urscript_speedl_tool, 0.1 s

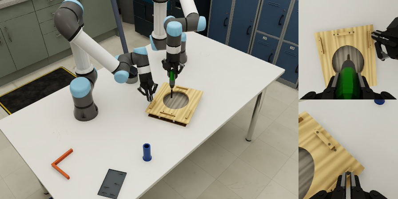R -29 1089 1291, 17 87 -46, -93 -1 -36, 6. L 103 932 1302, -1 100 -2, -85 0 52, 30. Camera 1202, -2 65 76, 100 3 0

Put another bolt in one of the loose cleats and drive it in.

speedl(in_tool([-0.014, -0.003, 0.024, 0.00, 0.00, 0.00]), a=5) # right
rq_move(239) # right
speedl(in_tool([-0.070, -0.005, -0.014, 0.03, 0.03, 0.00]), a=5) # left
rq_move(200) # left
